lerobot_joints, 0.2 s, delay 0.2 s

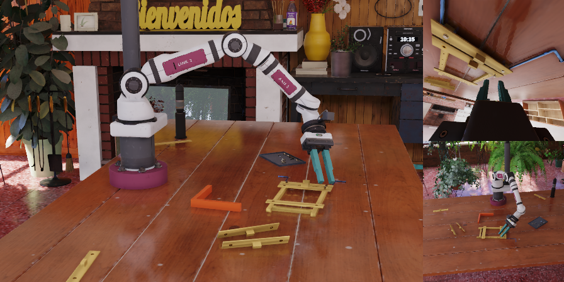R joints -15 64 72 -75 67 -84, 541 -28 41, 24 -66 -71, 89 45 -12, 20. Camera 556 -1611 514, -20 95 -23, 98 20 -1
{"j1.pos": -15.4, "j2.pos": 64.2, "j3.pos": 71.5, "j4.pos": -75.4, "j5.pos": 66.6, "j6.pos": -84.0, "grip.pos": 25}

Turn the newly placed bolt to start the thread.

{"j1.pos": -1.9, "j2.pos": 59.2, "j3.pos": 66.6, "j4.pos": -30.3, "j5.pos": 58.1, "j6.pos": -142.3, "grip.pos": 25}
